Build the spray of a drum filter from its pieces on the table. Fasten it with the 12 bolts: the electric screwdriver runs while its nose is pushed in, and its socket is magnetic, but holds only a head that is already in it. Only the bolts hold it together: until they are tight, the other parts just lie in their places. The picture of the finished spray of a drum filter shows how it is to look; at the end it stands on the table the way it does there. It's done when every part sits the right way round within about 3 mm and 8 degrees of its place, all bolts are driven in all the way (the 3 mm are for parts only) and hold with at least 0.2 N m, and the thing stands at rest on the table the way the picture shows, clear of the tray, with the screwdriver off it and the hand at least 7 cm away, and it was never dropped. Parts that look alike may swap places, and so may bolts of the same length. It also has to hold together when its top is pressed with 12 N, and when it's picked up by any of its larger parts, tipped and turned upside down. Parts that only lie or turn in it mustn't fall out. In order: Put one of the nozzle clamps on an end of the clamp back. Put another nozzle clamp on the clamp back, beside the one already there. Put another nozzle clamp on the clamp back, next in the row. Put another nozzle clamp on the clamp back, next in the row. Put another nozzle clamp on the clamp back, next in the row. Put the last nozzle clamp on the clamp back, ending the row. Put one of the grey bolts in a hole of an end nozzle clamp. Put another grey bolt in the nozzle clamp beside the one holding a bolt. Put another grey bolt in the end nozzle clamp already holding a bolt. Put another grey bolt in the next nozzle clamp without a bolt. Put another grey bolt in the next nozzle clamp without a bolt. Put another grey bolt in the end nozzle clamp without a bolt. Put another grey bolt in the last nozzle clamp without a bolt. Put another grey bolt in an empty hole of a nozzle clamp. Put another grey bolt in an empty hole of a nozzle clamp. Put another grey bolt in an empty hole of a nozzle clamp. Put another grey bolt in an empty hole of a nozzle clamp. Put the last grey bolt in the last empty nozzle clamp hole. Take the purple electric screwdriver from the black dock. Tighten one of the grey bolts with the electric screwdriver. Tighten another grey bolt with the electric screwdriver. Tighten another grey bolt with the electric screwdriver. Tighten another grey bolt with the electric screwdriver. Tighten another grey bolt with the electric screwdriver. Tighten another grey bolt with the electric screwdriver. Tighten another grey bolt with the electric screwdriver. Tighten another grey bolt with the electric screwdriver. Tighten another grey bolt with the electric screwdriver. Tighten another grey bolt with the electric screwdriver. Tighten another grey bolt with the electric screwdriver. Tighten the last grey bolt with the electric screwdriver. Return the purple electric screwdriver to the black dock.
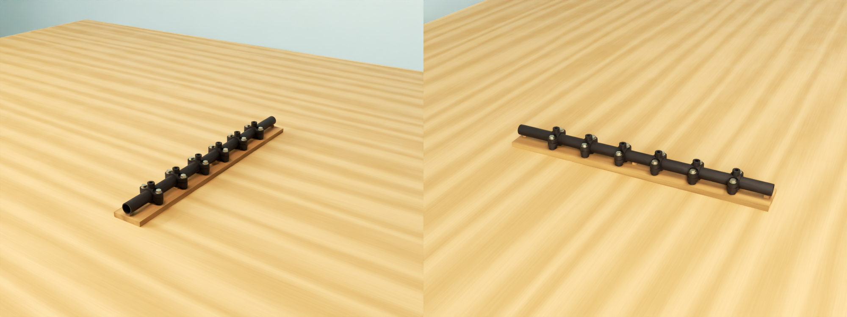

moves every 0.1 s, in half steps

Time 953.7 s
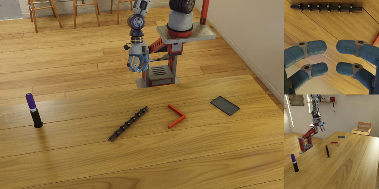C540 R497709550505592461563528573011t518486630i518514630m482514631r482486631e529579625

B500486500
B500478500
B500470500
B500463500
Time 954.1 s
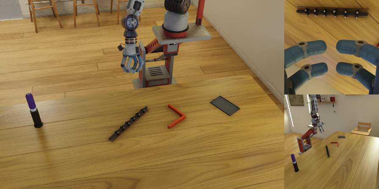C540 R488709548505592461563528573011t518486630i518514630m482514631r482486631e521579623

B500456500
B500450500
B499445501
B499439501
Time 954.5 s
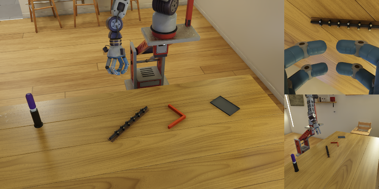C540 R468709544505592461563528573011t518486630i518514630m482514631r482486631e502579619

B500434500
B500430500
B499428500
B499425501
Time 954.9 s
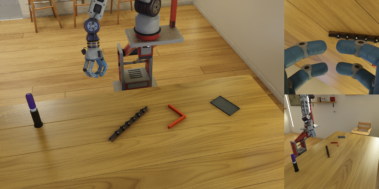C540 R441709538505592461563528573011t518486630i518514630m482514631r482486631e476579613

B500423500
B500422500
B499422500
B499422501
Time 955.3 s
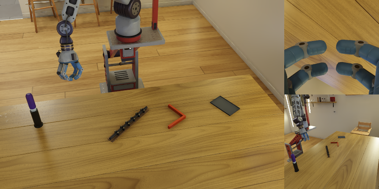C540 R410709531505592461563528573011t518486630i518514630m482514631r482486631e445579606

B499423501
B499426500
B500429500
B500433500
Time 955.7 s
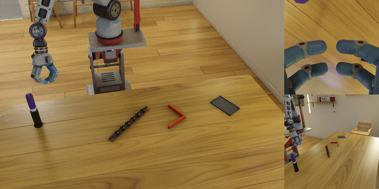C540 R381709524505592461562527573011t518486630i518514630m482514631r482486631e416579600

B499437501
B499442500
B500447500
B500453500
